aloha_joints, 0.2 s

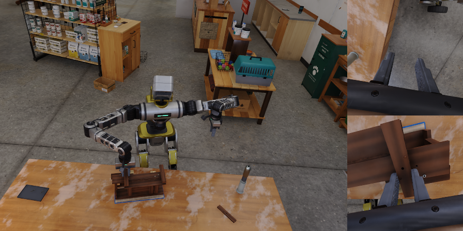R joints 98 57 -91 99 -84 96 45, 450 -280 173, -1 0 -100, -3 -100 0, 23. L joints 144 73 -111 123 -60 108 -48, 297 300 300, 0 0 -100, -99 17 0, 38. Torso joints 339. Base. Camera 1472 -316 1346, -78 23 -58, 22 97 8
[2.509, 1.280, -1.929, 2.150, -1.046, 1.879, -0.841, 0.35, 1.703, 0.991, -1.582, 1.733, -1.471, 1.668, 0.780, 0.21, 0.339, 0.000, 0.000, 0.000]

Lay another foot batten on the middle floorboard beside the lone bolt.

[2.510, 1.280, -1.929, 2.150, -1.046, 1.879, -0.840, 0.35, 1.706, 0.991, -1.580, 1.735, -1.470, 1.671, 0.783, 0.00, 0.339, 0.000, 0.000, 0.000]
